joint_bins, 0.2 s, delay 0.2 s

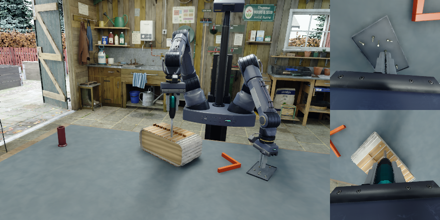R joints -15 36 -19 74 -8 67 -19, 570 -228 275, 8 4 -100, 36 -93 0, 31. L joints -24 70 -49 81 37 45 94, 552 209 31, -1 0 -100, -88 -48 1, 2. Torso joints 531. Base. Camera 1608 -47 567, -94 -20 -28, -21 98 3

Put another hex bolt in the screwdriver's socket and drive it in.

129 133 128 120 129 135 128 0 144 103 162 147 151 110 91 0 128 128 128 128
